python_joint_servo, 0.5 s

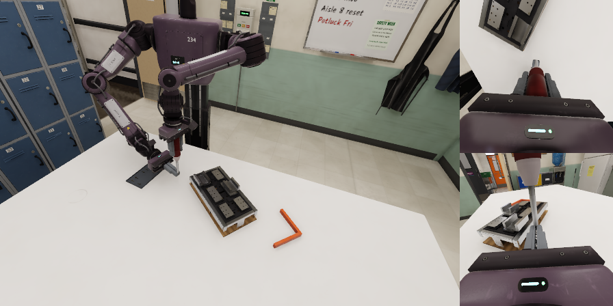R joints 49 33 -116 79 39 12 -119, 482 32 104, 49 86 -16, 87 -50 0, 2. L joints 101 16 -112 91 -71 10 47, 487 42 234, 1 0 -100, 89 -46 1, 33. Torso joints 818. Base. Camera 1137 272 753, -79 -2 -61, -9 99 9
right.servo_j([0.853, 0.569, -2.026, 1.387, 0.676, 0.208, -2.069])
right.gripper.move(0.002)
left.servo_j([1.760, 0.278, -1.953, 1.581, -1.236, 0.169, 0.823])
left.gripper.move(0.033)
torso.move(0.818)
base.move(0.000, 0.000, 0.000)

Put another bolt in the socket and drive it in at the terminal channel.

right.servo_j([0.853, 0.568, -2.025, 1.386, 0.675, 0.208, -2.068])
right.gripper.move(0.017)
left.servo_j([1.761, 0.269, -1.954, 1.570, -1.244, 0.177, 0.821])
left.gripper.move(0.023)
